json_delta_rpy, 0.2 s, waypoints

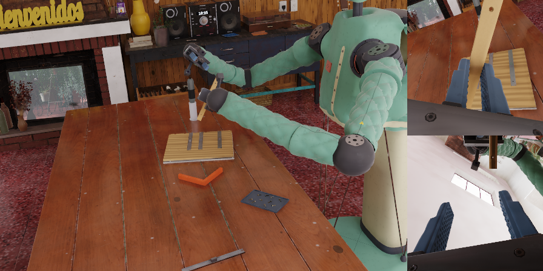R 685 -152 1175, 0 100 0, -71 0 -71, 56. L 699 56 1083, 0 -96 -27, -85 14 -51, 15. Camera 1000 1741 1659, -14 -91 -39, -98 19 -8

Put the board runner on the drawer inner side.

{"right": {"position": {"x": 0.4, "y": 0.4, "z": 0.7}, "rotation": {"roll": 0.0, "pitch": -0.3, "yaw": 0.0}}, "left": {"position": {"x": 12.0, "y": -43.0, "z": 20.0}, "rotation": {"roll": -6.3, "pitch": -5.1, "yaw": -0.7}, "grip": 0.08}}
